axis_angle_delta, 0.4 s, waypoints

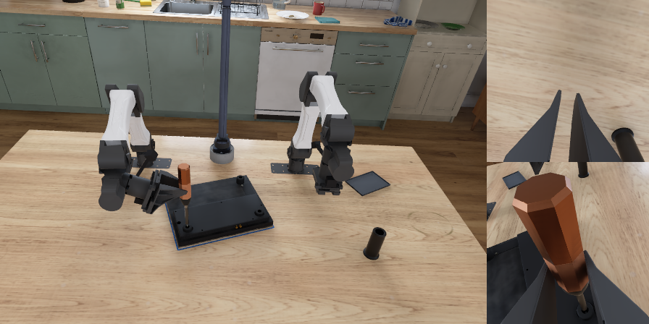R 447 -87 207, -6 92 -38, 100 7 0, 31. L 332 330 125, 0 0 -100, -1 100 0, 14. Camera 1206 47 850, -81 3 -58, 0 100 5

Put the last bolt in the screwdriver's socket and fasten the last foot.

right position: -0.1 0.0 -0.8; rotation: 0.12 -0.39 0.91 0.6; gripper: 2.1
left position: 0.0 0.0 0.0; rotation: -0.11 0.99 0.09 0.1; gripper: 1.4
